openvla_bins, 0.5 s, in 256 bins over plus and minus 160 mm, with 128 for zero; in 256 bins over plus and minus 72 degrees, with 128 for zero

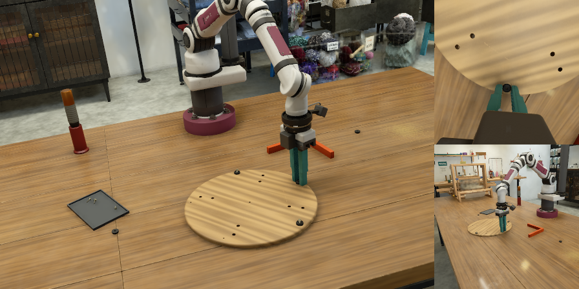R 201 82 1156, 12 89 45, -54 -33 78, 15. Camera 634, -10 -89 -45

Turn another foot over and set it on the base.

128 128 127 128 128 128 97
